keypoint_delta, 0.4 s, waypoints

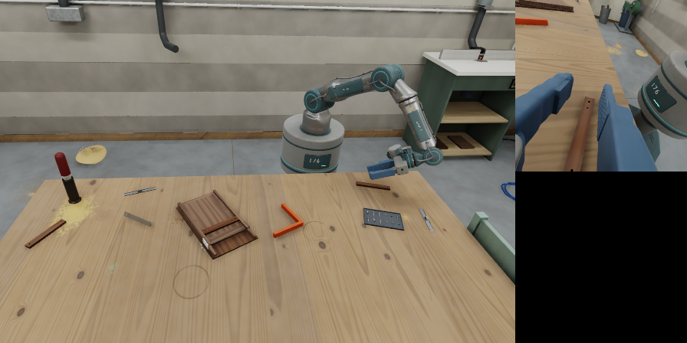R 525 813 1227, -89 43 18, 21 0 98, 40. Base. Camera 1654, 2 56 82, 100 -3 0

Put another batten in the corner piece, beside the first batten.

R500500500500500500499500500 B491536500
